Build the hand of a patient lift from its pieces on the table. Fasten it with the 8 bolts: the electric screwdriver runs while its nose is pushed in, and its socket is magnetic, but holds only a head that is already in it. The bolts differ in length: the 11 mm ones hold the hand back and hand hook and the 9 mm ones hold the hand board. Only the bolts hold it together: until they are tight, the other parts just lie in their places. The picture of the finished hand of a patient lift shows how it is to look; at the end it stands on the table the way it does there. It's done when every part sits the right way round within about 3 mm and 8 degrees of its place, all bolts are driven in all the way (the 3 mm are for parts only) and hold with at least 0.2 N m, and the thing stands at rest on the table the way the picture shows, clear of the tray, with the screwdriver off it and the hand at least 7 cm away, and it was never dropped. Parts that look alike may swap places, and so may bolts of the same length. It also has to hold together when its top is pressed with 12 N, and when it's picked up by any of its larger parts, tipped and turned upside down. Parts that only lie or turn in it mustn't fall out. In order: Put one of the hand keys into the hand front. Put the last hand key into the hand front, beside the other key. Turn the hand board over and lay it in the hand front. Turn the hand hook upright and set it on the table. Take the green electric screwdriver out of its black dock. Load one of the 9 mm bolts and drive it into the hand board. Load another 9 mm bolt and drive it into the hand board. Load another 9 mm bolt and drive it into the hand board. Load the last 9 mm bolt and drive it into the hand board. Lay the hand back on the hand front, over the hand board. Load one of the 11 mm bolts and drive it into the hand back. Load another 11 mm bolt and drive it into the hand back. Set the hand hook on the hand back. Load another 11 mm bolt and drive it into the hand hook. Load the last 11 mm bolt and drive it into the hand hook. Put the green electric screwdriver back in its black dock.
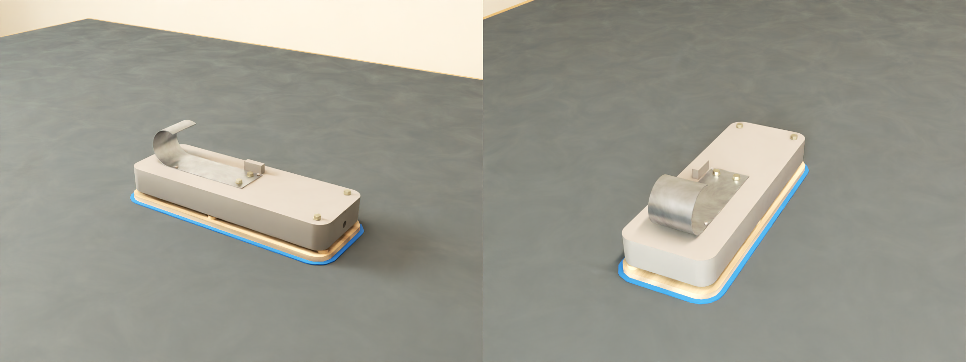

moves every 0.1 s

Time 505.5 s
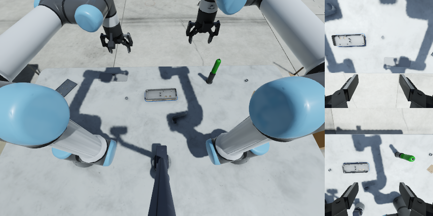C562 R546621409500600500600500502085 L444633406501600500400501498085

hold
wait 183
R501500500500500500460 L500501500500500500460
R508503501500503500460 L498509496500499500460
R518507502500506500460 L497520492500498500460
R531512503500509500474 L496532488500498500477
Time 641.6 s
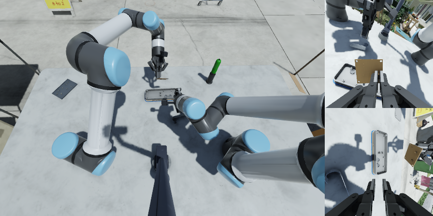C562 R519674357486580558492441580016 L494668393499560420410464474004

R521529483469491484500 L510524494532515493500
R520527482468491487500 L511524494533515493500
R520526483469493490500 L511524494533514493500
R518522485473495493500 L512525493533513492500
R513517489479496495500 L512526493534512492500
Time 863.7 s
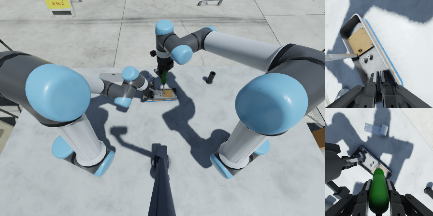C562 R502664393500600500570500571031 L483700383532593519457532416006

hold
R499503500
hold
R500503500
hold
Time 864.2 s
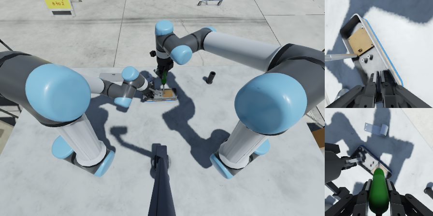C562 R502664393501600500570500571031 L483700383532593519457532416006

hold
hold
hold
R500503500
hold
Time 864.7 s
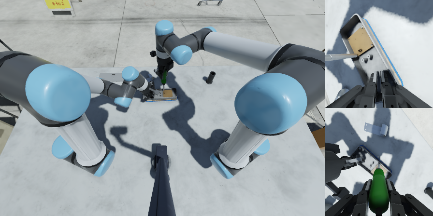C562 R502665393501600500570500571031 L483700383532593519457532416006

R500503499
hold
hold
R500502500
hold
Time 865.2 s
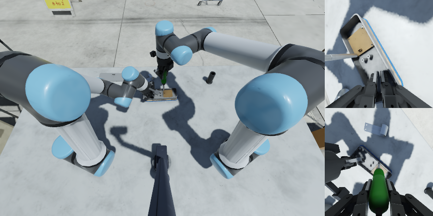C562 R502665393501600500570500572031 L483700383532593519457532416006

hold
R500503500
hold
R501503500
hold
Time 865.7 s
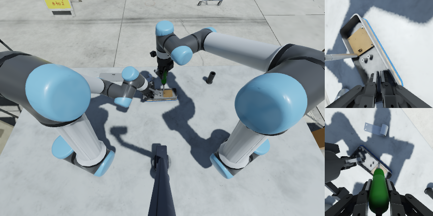C562 R502665393500600500570500572031 L483700383532593519457532416006

R500503499
hold
R500503500
R500503500
hold
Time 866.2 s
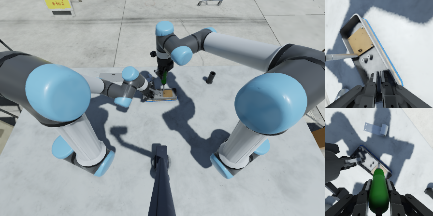C562 R502665393500600500570500571031 L483700383532593519457532416006

hold
R500503500
hold
hold
hold
